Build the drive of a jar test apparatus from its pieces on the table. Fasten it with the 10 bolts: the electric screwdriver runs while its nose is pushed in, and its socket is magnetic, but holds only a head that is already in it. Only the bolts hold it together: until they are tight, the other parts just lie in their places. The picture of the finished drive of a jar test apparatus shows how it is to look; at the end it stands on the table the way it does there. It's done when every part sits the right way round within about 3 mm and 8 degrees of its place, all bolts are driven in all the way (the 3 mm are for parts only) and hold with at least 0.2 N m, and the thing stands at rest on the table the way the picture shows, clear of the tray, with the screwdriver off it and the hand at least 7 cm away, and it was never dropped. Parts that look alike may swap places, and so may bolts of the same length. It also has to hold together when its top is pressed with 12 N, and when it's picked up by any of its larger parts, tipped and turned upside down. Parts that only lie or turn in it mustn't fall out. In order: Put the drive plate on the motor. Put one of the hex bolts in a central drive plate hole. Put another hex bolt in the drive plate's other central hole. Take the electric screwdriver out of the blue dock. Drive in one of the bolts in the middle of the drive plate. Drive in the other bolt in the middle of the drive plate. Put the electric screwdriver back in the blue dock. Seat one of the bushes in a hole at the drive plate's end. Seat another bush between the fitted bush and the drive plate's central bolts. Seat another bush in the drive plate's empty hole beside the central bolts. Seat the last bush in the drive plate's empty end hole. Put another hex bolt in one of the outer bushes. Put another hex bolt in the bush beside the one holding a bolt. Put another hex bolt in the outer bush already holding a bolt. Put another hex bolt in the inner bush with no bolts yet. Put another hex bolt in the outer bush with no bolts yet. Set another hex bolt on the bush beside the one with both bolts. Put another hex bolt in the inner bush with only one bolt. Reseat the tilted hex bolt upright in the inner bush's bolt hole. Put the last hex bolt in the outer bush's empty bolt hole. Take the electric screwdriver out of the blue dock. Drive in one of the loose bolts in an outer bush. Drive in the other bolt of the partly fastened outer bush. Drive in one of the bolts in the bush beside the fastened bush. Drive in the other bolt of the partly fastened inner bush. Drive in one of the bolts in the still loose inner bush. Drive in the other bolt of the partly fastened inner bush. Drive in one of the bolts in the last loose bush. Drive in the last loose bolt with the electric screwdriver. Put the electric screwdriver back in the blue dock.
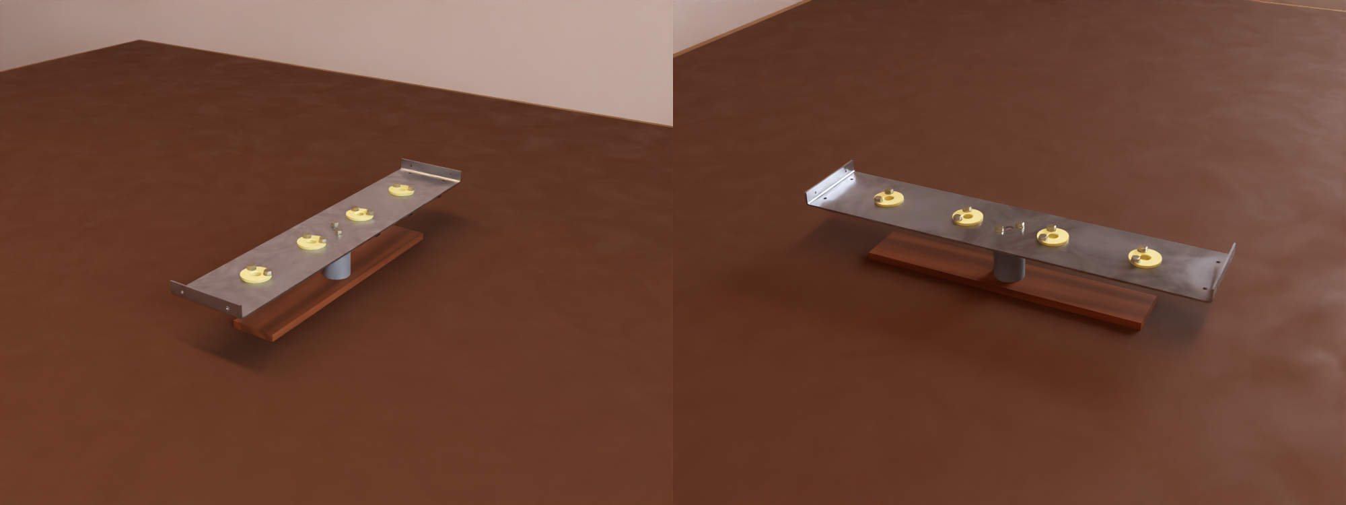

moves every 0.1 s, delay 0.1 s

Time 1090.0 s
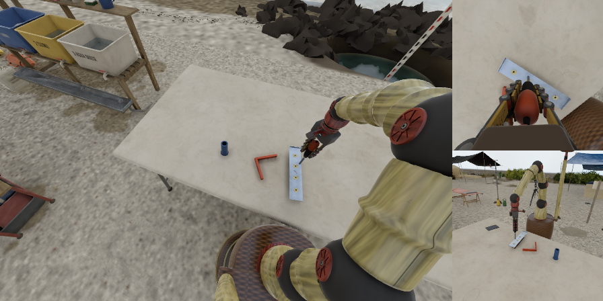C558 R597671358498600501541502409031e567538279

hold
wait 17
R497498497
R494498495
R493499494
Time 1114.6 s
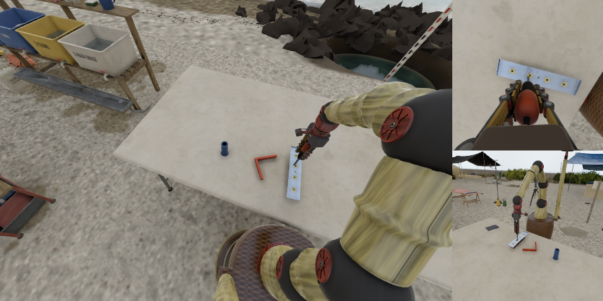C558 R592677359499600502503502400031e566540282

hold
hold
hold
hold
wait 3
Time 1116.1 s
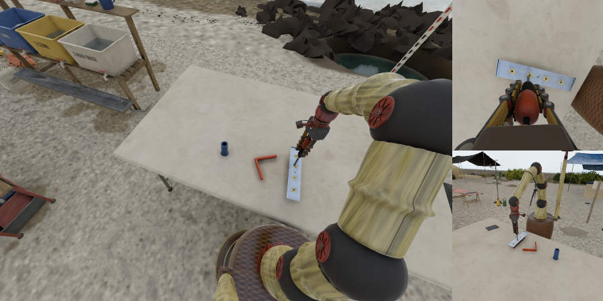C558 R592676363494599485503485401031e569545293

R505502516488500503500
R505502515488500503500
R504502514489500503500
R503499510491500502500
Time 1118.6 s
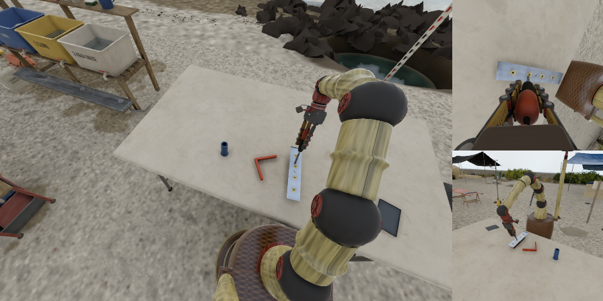C558 R595677373487588455506455411031e576564316

R499491492504498500500
R498487484507495500500
R497486475512492501500
R495489468514490501500
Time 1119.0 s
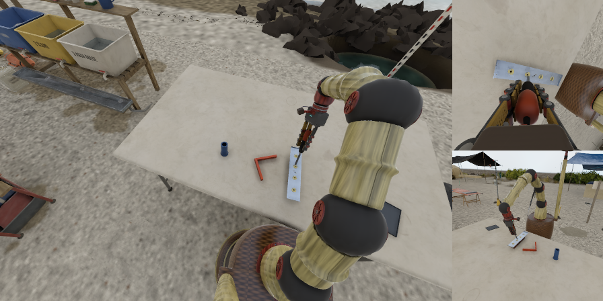C558 R594675368489591461510462408031e574558310

R494491468515489500500
R494492470515488499500
R494493470514488499500
R493493468514488498500
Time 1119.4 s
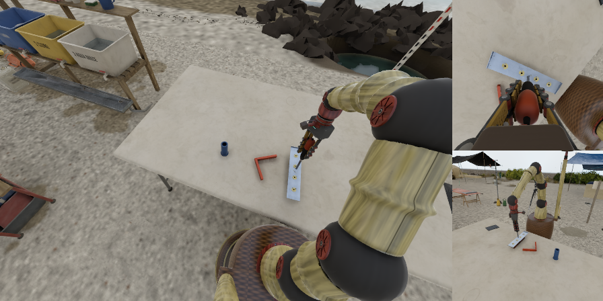C558 R592672356494598482526484405031e569544291

R493494469513489498500
R494497474511490498500
R496502482507493498500
R498505491504496499500
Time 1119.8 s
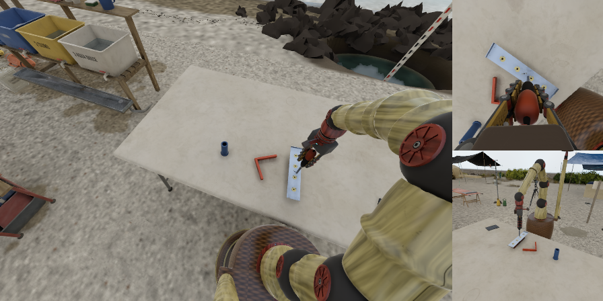C558 R590671345498600499540500409031e563535271

hold
R500500499
hold
R500497497
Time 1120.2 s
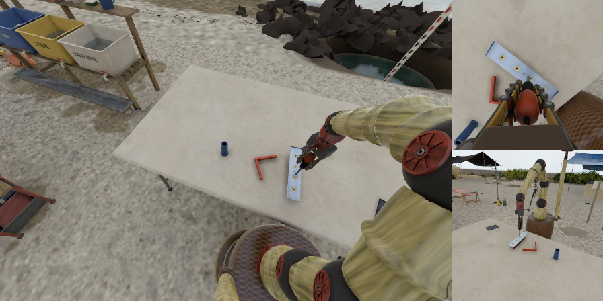C558 R590673343499600501542502409031e562535268

hold
hold
hold
hold
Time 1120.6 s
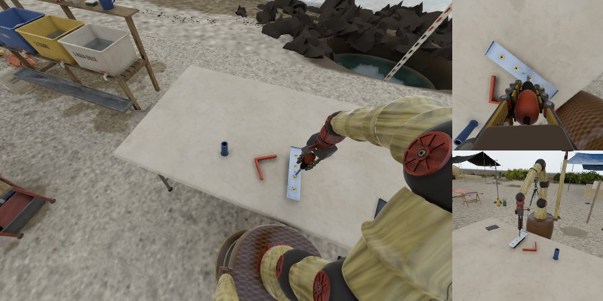C558 R590673343499600501542502409031e562535267

hold
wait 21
R497498498
R494498496
R493498496
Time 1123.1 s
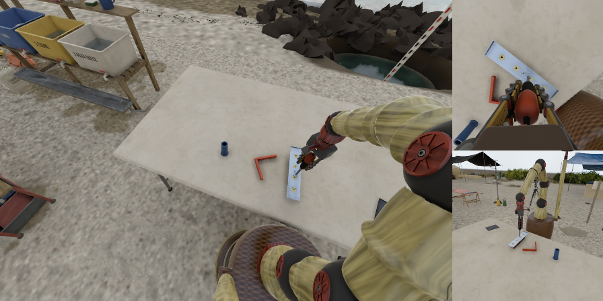C558 R589673343499600501542502409031e561535267

R494499496
hold
hold
hold
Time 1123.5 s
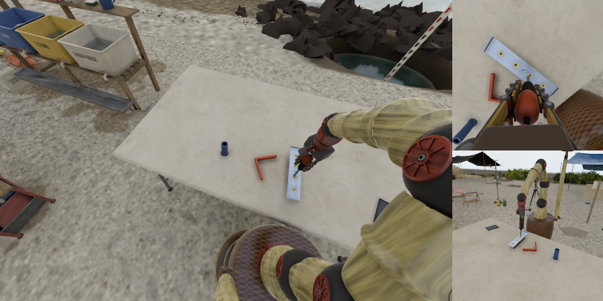C558 R587673342499600501542502409031e561535266

hold
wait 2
R500498499
R499500500
R499502500500502500500
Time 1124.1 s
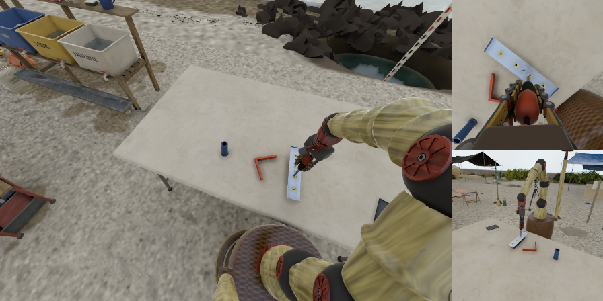C558 R587673342499600501542502409031e561535266

R500501499500509500500
R500499498500516500500
R500498498500519500500
R500497499500519500500
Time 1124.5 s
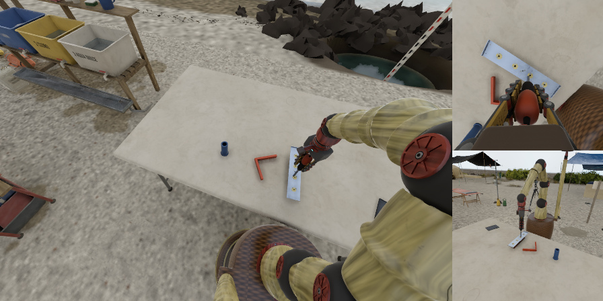C558 R587675342499600501531502405031e561535267

R500498499500518500500
R500498499500516500500
R500498499500509500500
R500498499500503500500
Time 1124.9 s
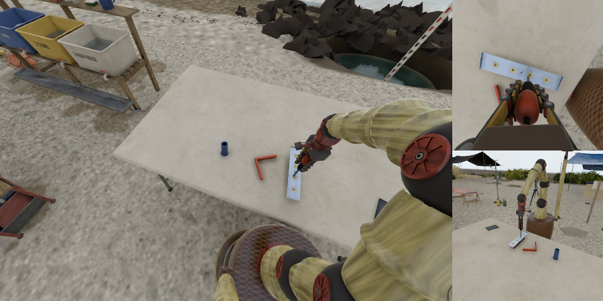C558 R587675342499600502505502400031e561535267

hold
hold
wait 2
R500499499
R500503499
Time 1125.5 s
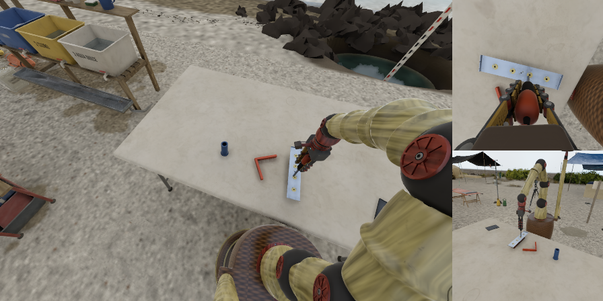C558 R587675342499600502502502400031e561535267

R500505499
hold
hold
R500503499
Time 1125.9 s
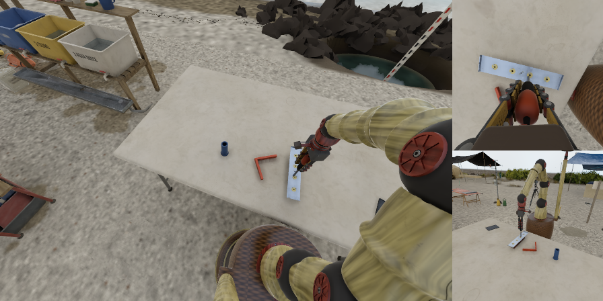C558 R587675343499600502502502400031e561535268

hold
hold
hold
R500503498
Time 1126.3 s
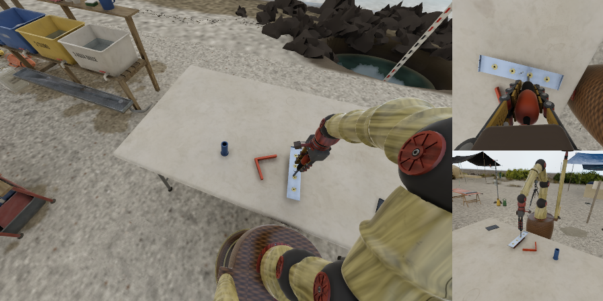C558 R587676343499600501502501400031e561535269

hold
R500503499
R500503499
R500504499
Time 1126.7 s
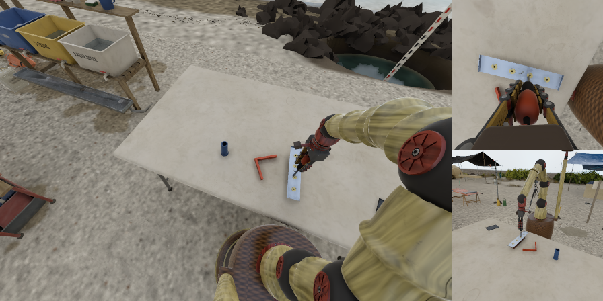C558 R587676343499600501502501400031e561535269

hold
hold
hold
R500504498
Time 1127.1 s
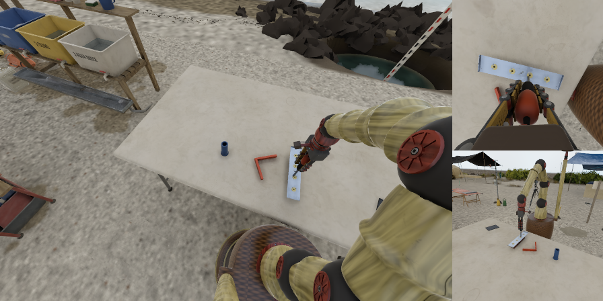C558 R587676343499600501502501400031e561536269

hold
hold
R500504498
hold
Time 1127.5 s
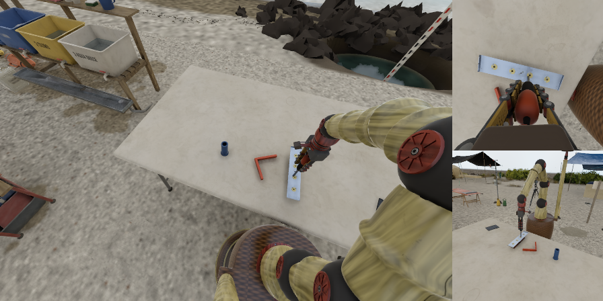C558 R587676343499600501502501400031e561536269

hold
R500505499
hold
hold
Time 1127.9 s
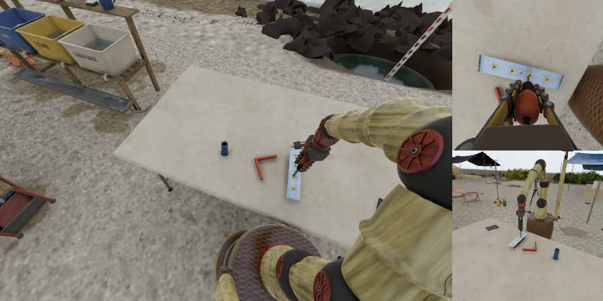C558 R587676343499600501502501400031e561536270

hold
hold
R500505498
hold
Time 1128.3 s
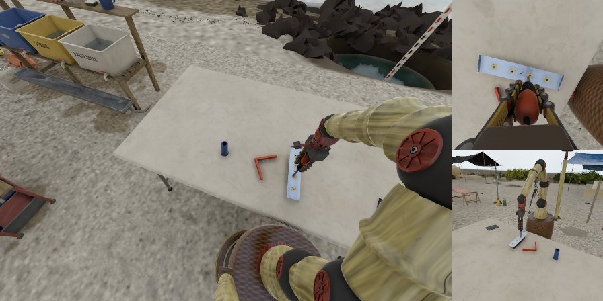C558 R587676343499600501502501400031e562536270

hold
hold
hold
hold
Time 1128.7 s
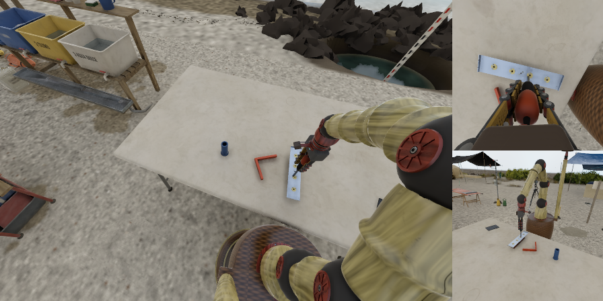C558 R587676343499600501502501400031e562536270

hold
hold
hold
hold
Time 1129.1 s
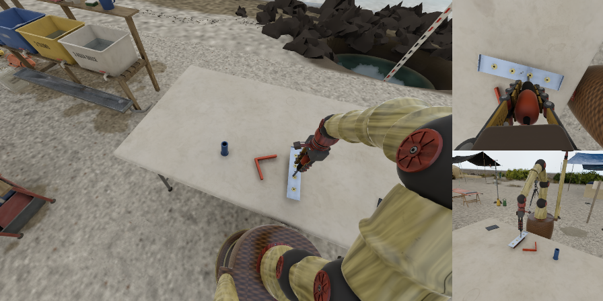C558 R587677343499600501503501400031e562536270

hold
hold
hold
hold
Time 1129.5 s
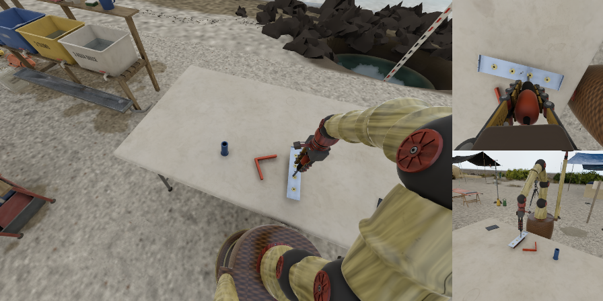C558 R587677343499600501502501400031e562536270

hold
hold
hold
hold
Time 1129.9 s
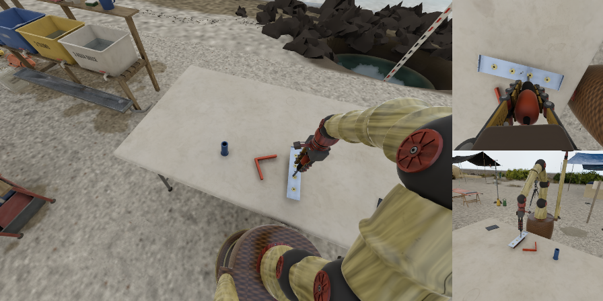C558 R587677343499600501502501400031e562536270

hold
hold
hold
hold
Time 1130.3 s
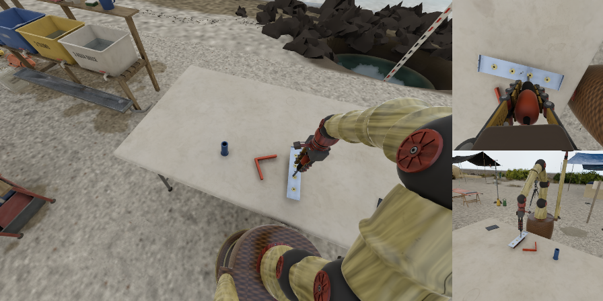C558 R587677343499600501502501400031e562536270

hold
hold
hold
hold
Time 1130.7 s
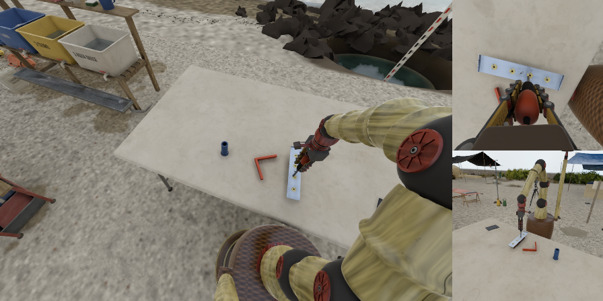C558 R587677343499600501502501400031e562536270

hold
hold
R500502499
R500497499500500501500
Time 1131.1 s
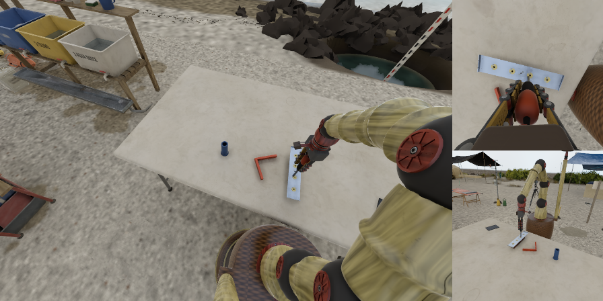C558 R587677343499600501502501400031e562536270

R501495503497500501500
R503498509492500502500
R505499514488500503500
R505500517486500504500
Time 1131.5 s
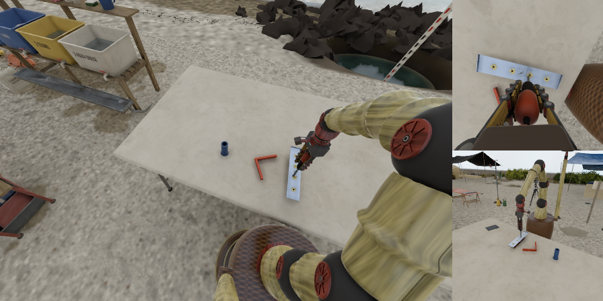C558 R588676346497600492502492400031e563537274

R505501517487500503500
R505502516487500503500
R505502515487500503500
R504503513488500503500
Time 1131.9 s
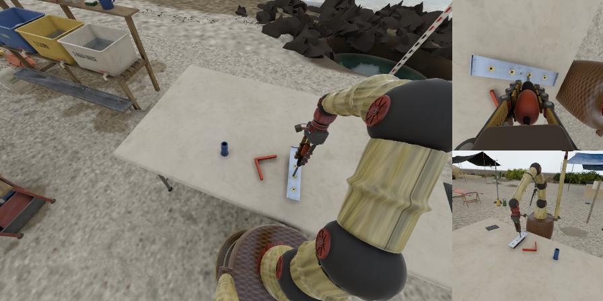C558 R589677352491595469503469405031e569545292

R503500511490500503500
R502496508493500502500
R502494504495500501500
R501495501
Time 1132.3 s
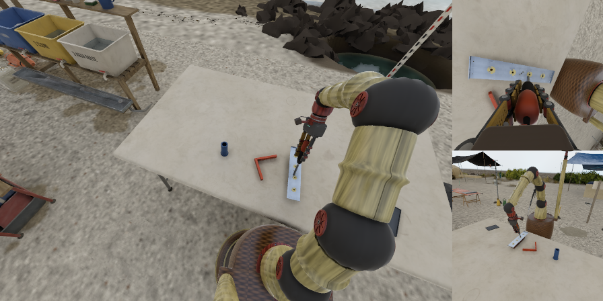C558 R590677356487589456504456410031e572553304

hold
hold
hold
hold
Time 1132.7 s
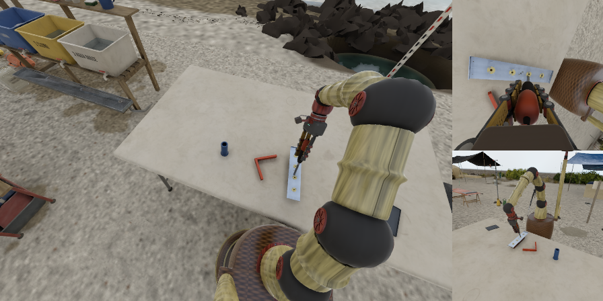C558 R591677357487588455505455411031e573554306

hold
hold
hold
hold
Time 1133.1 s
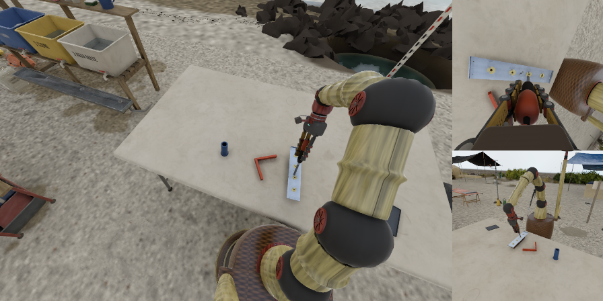C558 R591677357487588455505455411031e573554306

hold
hold
hold
hold
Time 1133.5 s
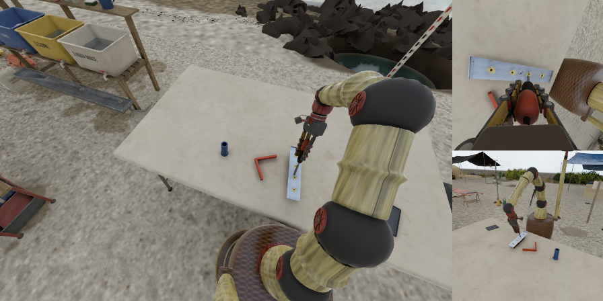C558 R591677357487588455505455411031e573554306

hold
hold
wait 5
R500495497502499500500
R500492494505497500500
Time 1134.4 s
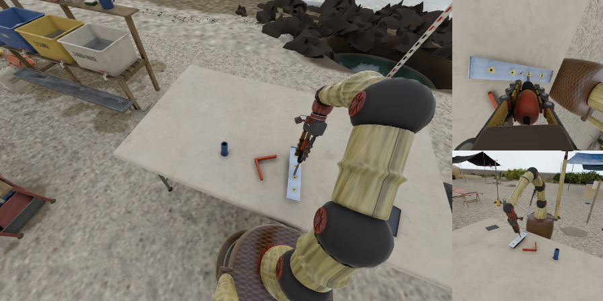C558 R591677357487588455505455411031e573554306

R501490490510494501500
R502490485513491501500
R502491484515490500500
R501492483515489499500
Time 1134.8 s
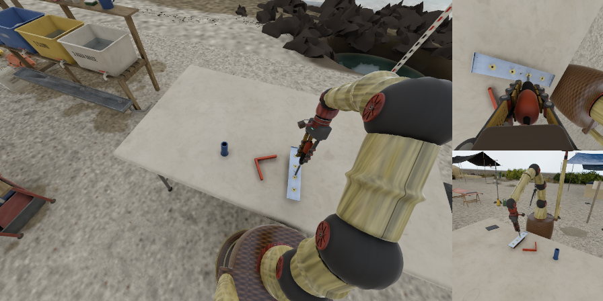C558 R591674352490594468514469406031e570547296

R501493484514489499500
R502493485514489499500
R502494485513490498500
R503494485513490498500
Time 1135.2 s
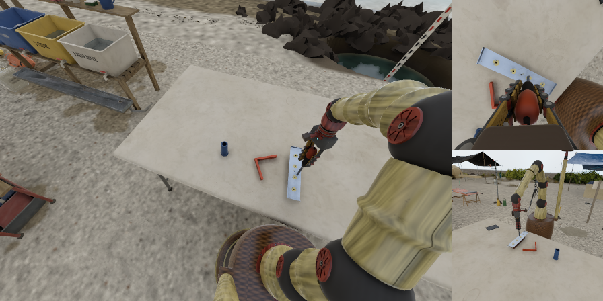C558 R592672346495599488529490405031e566539279

R502497488510492498500
R501500493507495498500
R501502497503497499500
hold
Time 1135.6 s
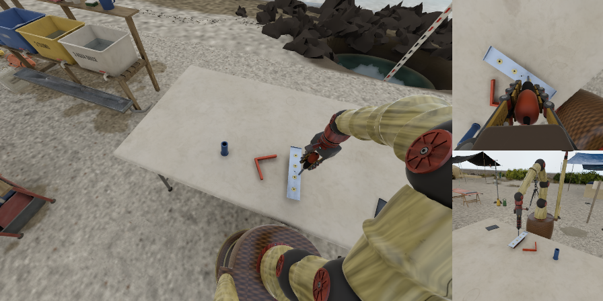C558 R593672343499600501539502408031e563535268

R500498499
hold
hold
hold
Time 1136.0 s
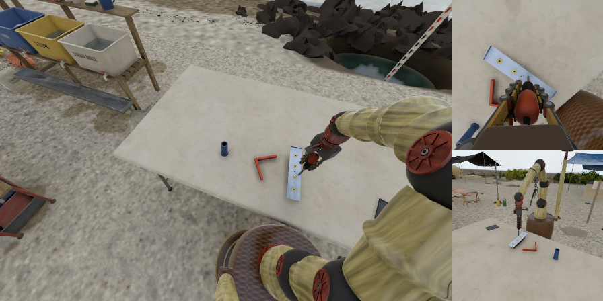C558 R593672342499600501539502408031e562535267

hold
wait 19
R499498498
R496498496
R493499495
